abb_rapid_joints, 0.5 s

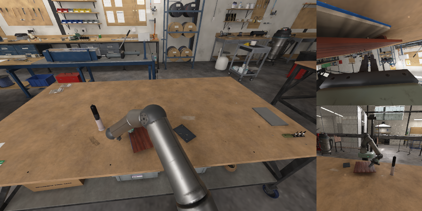R joints -19 58 29 87 -106 77 -40, 677 253 829, 78 -49 -39, 56 82 10, 6. Torso joints 428. Base. Camera 19 142 1454, 80 -7 -60, -9 -100 0
MoveAbsJ [-19.1,58.2,28.8,86.5,-106.3,77.2,-40.2], vmax, fine, tool0;
g_MoveTo 6.0;
Set_torso [427.7];
Set_base [0.0,0.0,0.0];

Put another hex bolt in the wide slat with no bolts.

MoveAbsJ [-19.6,59.5,28.3,85.9,-106.6,77.1,-39.7], vmax, fine, tool0;
g_MoveTo 0.0;
